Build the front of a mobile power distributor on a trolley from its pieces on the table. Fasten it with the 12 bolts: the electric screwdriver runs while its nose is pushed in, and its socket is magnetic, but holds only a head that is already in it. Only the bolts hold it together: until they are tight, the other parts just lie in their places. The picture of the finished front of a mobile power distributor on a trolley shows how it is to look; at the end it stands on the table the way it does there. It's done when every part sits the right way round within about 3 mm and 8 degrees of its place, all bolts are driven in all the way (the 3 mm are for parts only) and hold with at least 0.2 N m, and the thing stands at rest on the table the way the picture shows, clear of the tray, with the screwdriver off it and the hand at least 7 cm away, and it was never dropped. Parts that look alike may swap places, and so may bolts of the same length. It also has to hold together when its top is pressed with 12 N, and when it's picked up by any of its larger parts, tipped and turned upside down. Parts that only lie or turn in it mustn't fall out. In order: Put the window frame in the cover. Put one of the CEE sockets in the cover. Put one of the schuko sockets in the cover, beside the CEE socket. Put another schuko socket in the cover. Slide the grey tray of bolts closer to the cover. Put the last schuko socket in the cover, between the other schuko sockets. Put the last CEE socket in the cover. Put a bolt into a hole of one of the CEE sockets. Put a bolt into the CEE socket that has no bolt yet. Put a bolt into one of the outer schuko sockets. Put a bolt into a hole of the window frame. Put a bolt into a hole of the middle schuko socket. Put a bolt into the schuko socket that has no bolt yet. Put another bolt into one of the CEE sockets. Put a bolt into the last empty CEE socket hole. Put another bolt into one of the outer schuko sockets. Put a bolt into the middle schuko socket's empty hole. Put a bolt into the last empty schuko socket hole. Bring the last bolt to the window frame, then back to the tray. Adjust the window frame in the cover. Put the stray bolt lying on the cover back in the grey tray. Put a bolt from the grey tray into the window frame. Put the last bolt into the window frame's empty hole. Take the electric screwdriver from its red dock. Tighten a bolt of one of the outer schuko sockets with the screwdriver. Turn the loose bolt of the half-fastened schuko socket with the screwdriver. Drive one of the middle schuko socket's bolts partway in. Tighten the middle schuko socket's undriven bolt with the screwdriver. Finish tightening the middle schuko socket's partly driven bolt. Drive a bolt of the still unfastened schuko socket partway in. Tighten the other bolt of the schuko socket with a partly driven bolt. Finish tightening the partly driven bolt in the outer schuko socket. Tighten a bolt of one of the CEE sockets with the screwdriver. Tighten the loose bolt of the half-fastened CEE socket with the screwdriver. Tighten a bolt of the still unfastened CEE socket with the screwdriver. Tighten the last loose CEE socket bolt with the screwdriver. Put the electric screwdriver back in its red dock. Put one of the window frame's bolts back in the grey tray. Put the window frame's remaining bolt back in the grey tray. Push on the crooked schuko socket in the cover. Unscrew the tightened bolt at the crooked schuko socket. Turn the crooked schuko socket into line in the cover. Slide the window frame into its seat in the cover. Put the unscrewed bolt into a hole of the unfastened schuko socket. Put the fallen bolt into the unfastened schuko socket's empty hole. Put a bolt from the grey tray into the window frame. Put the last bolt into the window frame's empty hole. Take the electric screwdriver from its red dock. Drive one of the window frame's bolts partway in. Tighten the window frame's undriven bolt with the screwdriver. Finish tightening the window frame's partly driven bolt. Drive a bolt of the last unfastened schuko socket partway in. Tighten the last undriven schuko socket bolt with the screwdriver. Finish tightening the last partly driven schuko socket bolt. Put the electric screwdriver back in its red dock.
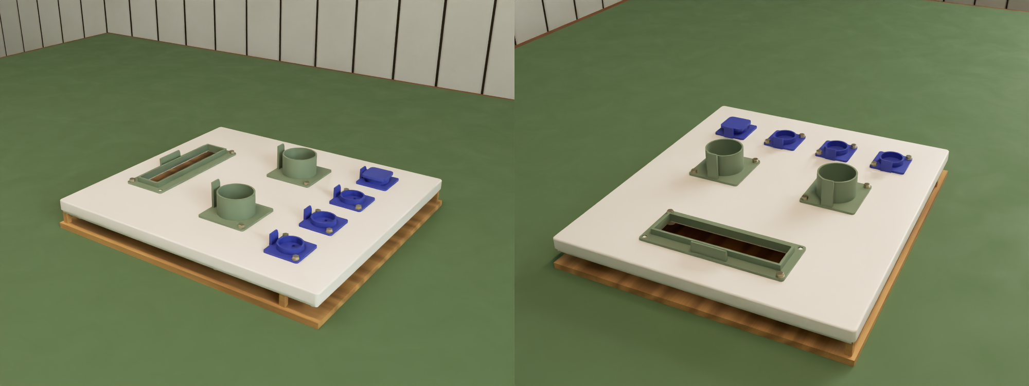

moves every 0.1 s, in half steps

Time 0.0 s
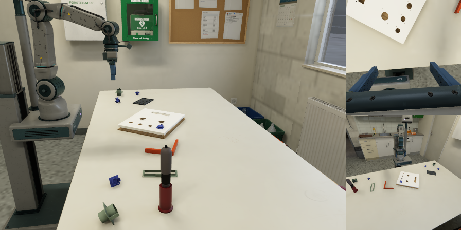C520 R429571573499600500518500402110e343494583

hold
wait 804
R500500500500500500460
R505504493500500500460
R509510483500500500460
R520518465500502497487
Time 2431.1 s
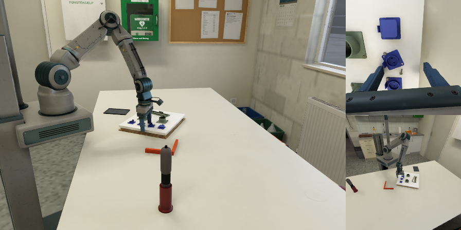C520 R470637566501600508471508405084e423506587

R500484500
R499478501e481490504
R499476501
R500482500
R503488500
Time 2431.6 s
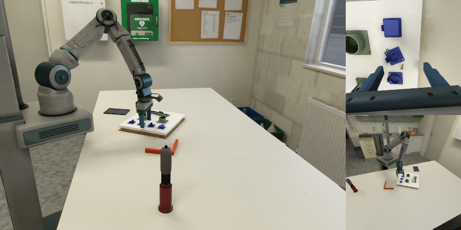C520 R469631566501600508471508405084e420504587

hold
R500498500
hold
hold
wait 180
R500498500
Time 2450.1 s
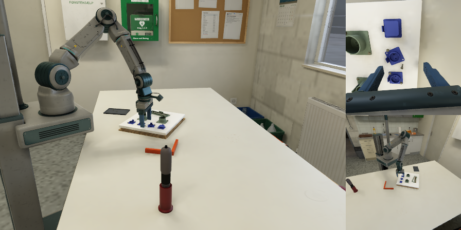C520 R470631566501600508471508405084e419503587

R500494500500498500500
R500492500500492500500
R503490500500480500500
R504490502499466501460
R506492503497450500460
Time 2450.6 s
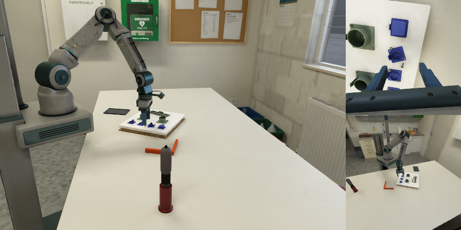C520 R470629567499600508489507401051e419502586

R506496503499436499460
R508498503499428499467e512498489
R508500503499426501500
R508500506497424500500
R510500505499424499500
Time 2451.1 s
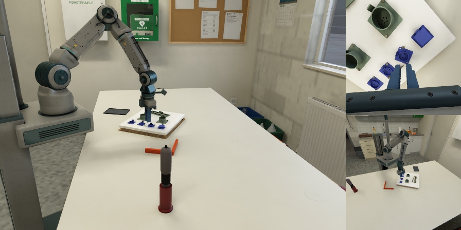C520 R472628568496600504552506415011e422501583

R510500505499424499500e510498488
R510500505499424499500
R510500505499424499500
R510500502499424499500e510496488
R510500502499424499500
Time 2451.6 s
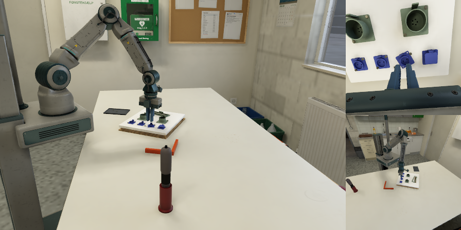C520 R474628569496600501592504461011e425499579

R508502503499424499500
R510500502501424499500e511496482
R511500503501424499500
R511500506500424497500
R510500505500424497500
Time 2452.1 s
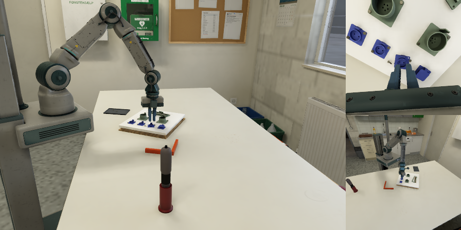C520 R477629570498600498594502535011e427498574

R508500503501424499500
R511500503501424499500
R511500503501424499500e514496479
R510500505501424499500
R510500505501424499500
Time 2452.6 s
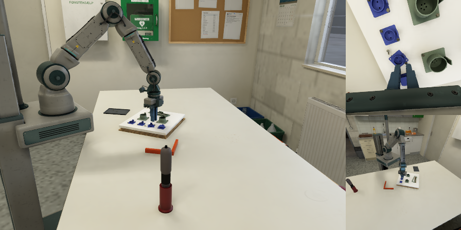C520 R479629571500600498556501583011e431497568

R510500505501424499500e523494454
R508504503501428499500e531496442
R508506503503436500500e533500442
R507508505501450501500e529504454
R506510503500464500500
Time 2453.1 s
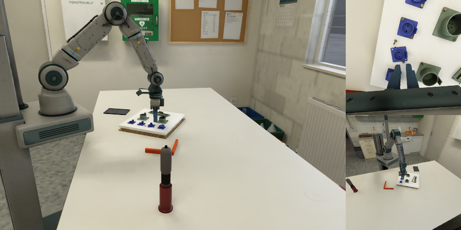C520 R481630572501600500496500600011e438496556

R501510501500480500500e516508482
R500508500501492499500
R500504500
R499502501500500500500
hold
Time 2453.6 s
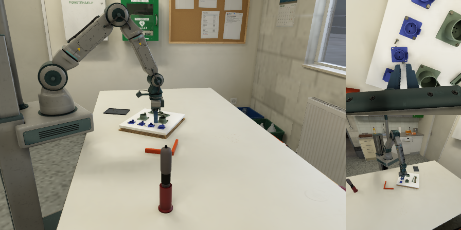C520 R481632572501600500490500599011e440497554

hold
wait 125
R500504500500504500500
R501508499501508501500e509506492
R501512499501510501500
R503514497500512500500e512510492
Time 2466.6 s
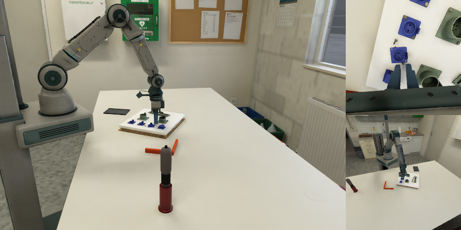C520 R481633572501600501494499600011e441498553

R503512500500508500500
R501510501
Re507504493
R500504500
hold
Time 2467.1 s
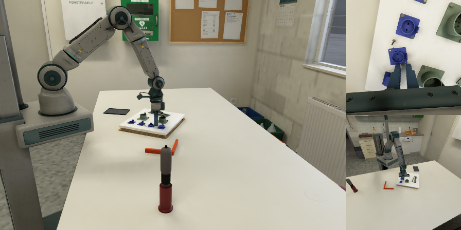C520 R481635572501600501498500600011e444500551

hold
hold
hold
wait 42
R500500500500500500489
hold
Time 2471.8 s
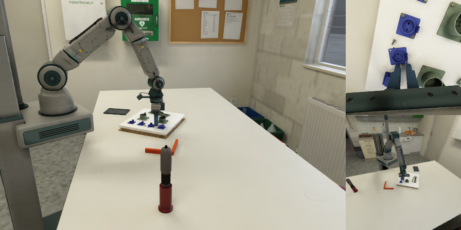C520 R482635572501600501498499600006e444500551

hold
hold
hold
hold
hold
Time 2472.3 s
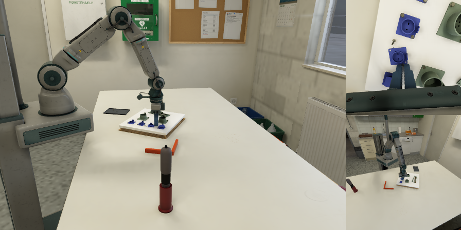C520 R482635572501600501498499600005e444500551

hold
hold
hold
hold
hold
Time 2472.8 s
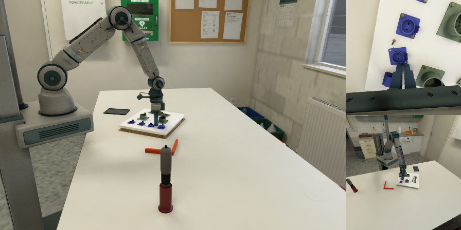C520 R482635572501600501498499600005e444500551

hold
hold
hold
hold
hold
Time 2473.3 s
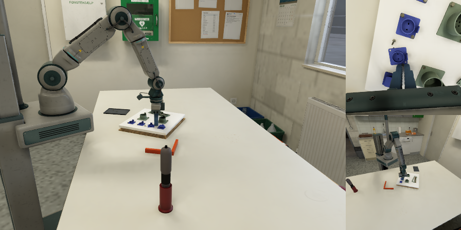C520 R482635572501600501498499600005e444500551

hold
hold
hold
hold
hold
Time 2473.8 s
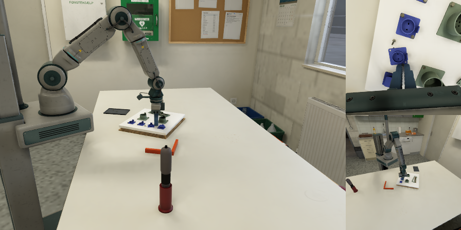C520 R482635572501600501498499600005e444500551

hold
hold
hold
hold
hold
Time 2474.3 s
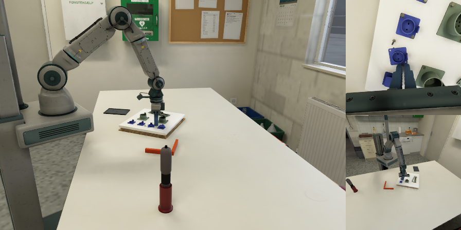C520 R482635572501600501498499600005e444500551

hold
hold
hold
hold
hold
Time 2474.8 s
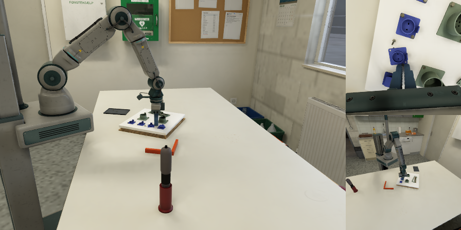C520 R482635572501600501498499600005e444500551

hold
hold
hold
hold
hold
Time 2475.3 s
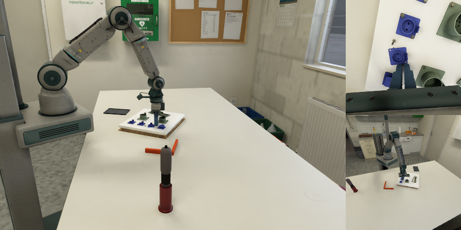C520 R482635572501600501498499600005e444500551

hold
hold
hold
hold
hold
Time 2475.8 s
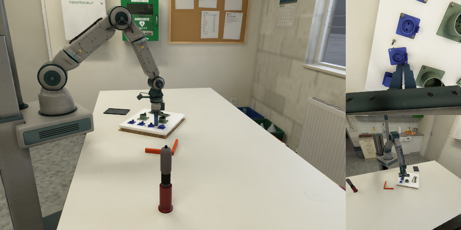C520 R482635572501600501498499600005e444500551

hold
hold
hold
hold
hold
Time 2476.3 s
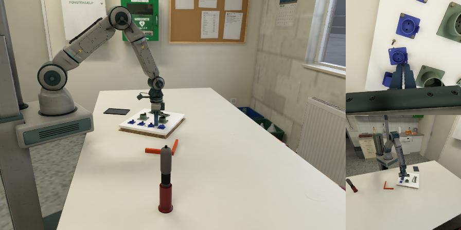C520 R482635572501600501498499600005e444500551

hold
hold
hold
hold
hold
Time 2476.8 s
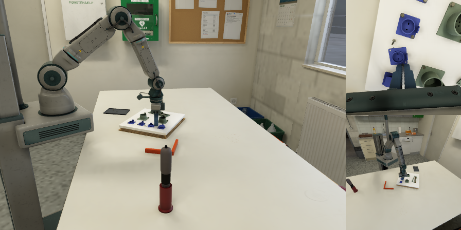C520 R482635572501600501498499600005e444500551

R500500500500498500500
R499500501500490500500
R499500501500484500500
R499500501500482500500e506502486
R499500501500484500500
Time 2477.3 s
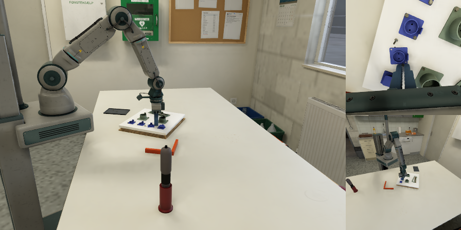C520 R481635572501600500488500599005e444500550

hold
R500500500
hold
hold
hold
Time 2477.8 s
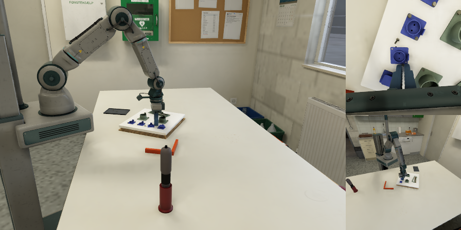C520 R481635572501600501485500599005e445500549

hold
hold
hold
hold
hold
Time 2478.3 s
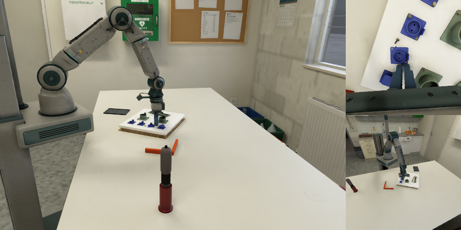C520 R481635572501600501485500599005e445500549

hold
hold
hold
hold
hold
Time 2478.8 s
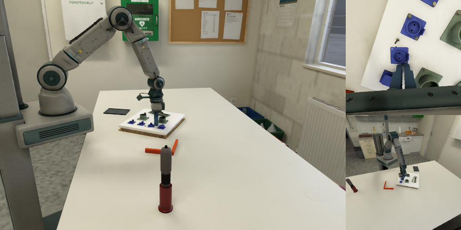C520 R481635572501600501485500599005e445500549

hold
hold
hold
hold
hold
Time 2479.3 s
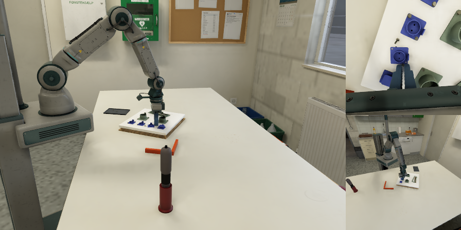C520 R481635572501600501485500599005e445500549

hold
hold
hold
hold
hold
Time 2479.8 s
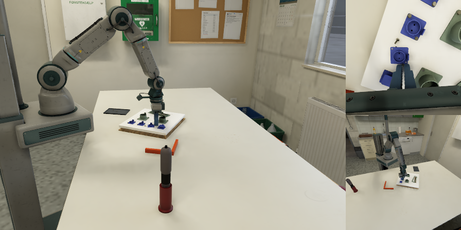C520 R481635572501600501485500599005e445500549

hold
hold
hold
hold
hold
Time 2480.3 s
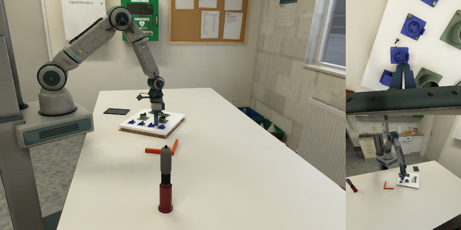C520 R481635572501600501485500599005e445500549

hold
hold
hold
hold
hold
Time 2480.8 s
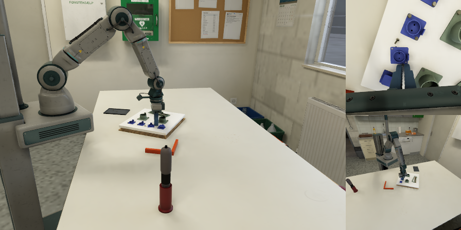C520 R481635572501600501485500599005e445500549

hold
hold
hold
hold
hold
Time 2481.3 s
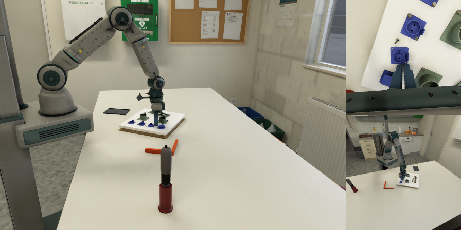C520 R481635572501600501485500599005e445500549

hold
hold
hold
hold
hold
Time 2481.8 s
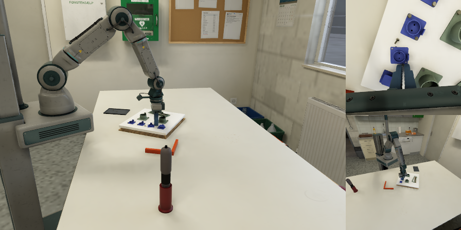C520 R481635572501600501485500599005e445500549

hold
R500500500500496500500
R499500501500488500500
R499500501500482500500e508502485
R501500501500480500500
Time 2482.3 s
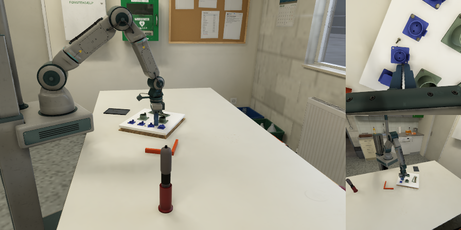C520 R481635572501600500477500597005e445501548

R501500501501484501500
hold
hold
hold
hold
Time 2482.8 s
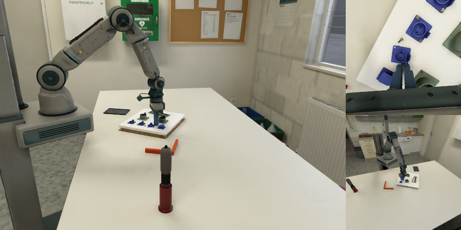C520 R481635572500600501471499596005e446501546

hold
hold
hold
hold
hold
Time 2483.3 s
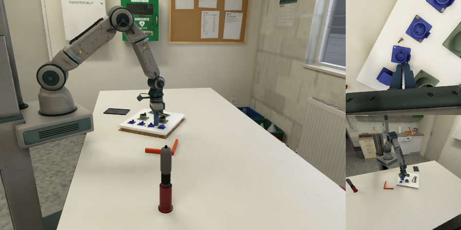C520 R481635572500600501471499596005e446501546

hold
hold
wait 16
R500500500
hold
hold
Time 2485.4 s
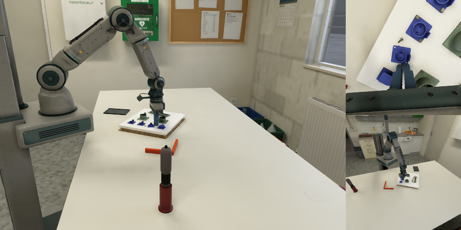C520 R481635572500600501471499596005e446501546

hold
hold
hold
hold
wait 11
R500500500500496500500e502502493
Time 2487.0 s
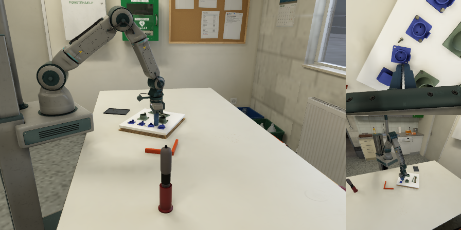C520 R481635572500600501470499596005e446501546

R499500501500488500500e505504485
R499500501500480500500e509506478
R499500501500476500500e512506475
R500502503500478500500
Re508506485
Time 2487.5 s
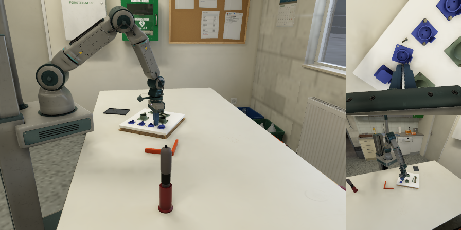C520 R481635573500600501455500589005e448502542

hold
hold
hold
hold
hold
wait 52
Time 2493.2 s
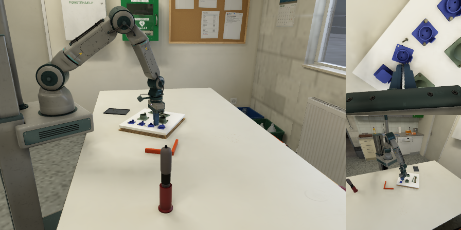C520 R481635573500600501455500589005e448502540

hold
hold
hold
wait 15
R500500500500496500507
R499500501500482500500e508504482
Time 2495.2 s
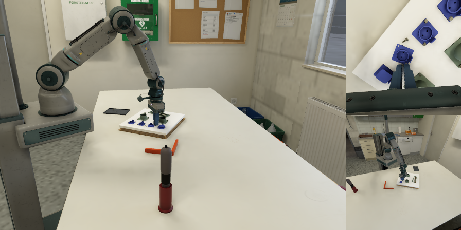C520 R481635573500600501454500589005e448502540

R499500501500468500500e516510464
R499500501501462501500e517516454
R499498501501460501500e519518450
R499498501500460500500e519520450
R499500501500464500500e517522454
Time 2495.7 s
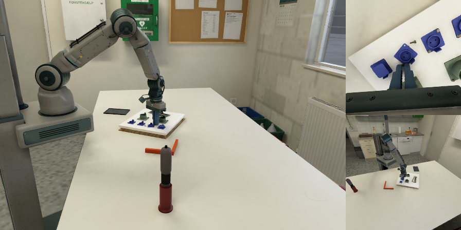C520 R481635573500600501430499571005e453506530

R499500501500478500500
R500500500500502500515
R501500499500542500506
R503500497500578500500
R503500494500594500500
